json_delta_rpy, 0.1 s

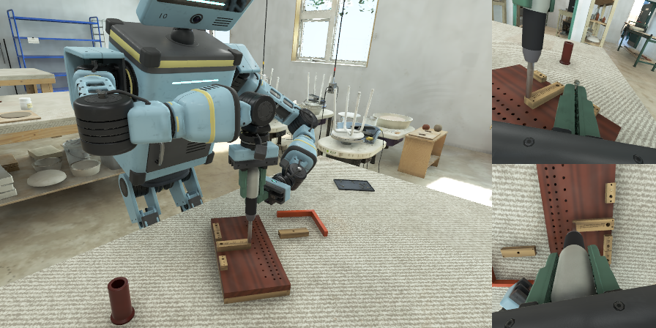R 452 -63 963, 0 0 -100, -41 -91 0, 35. L 383 9 879, 0 -100 -8, -100 0 1, 2. Base. Camera 907 -564 1303, -64 67 -37, 71 70 4

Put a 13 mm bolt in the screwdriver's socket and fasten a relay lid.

{"right": {"position": {"x": 0.1, "y": 0.0, "z": -1.0}, "grip": 0.01}, "left": {"grip": 0.00}}
